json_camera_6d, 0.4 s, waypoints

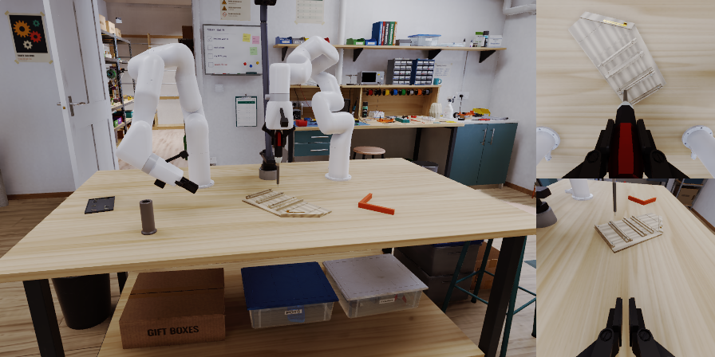R -286 30 1259, 81 51 29, 19 24 -95, 8. L 40 -146 1307, -1 96 29, -99 4 -17, 28. Camera 1245, 0 -96 -30
{"right": {"position": [-0.286, 0.030, 1.259], "rotation": [0.550, -0.829, -0.098, 0.189, 0.239, -0.953], "gripper": 0.008}, "left": {"position": [0.040, -0.146, 1.307], "rotation": [0.171, 0.288, -0.942, -0.985, 0.041, -0.166], "gripper": 0.028}}

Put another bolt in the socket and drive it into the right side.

{"right": {"position": [-0.388, 0.037, 1.261], "rotation": [0.770, -0.637, 0.037, 0.232, 0.225, -0.946], "gripper": 0.009}, "left": {"position": [0.055, -0.130, 1.325], "rotation": [0.172, 0.290, -0.941, -0.985, 0.046, -0.166], "gripper": 0.000}}
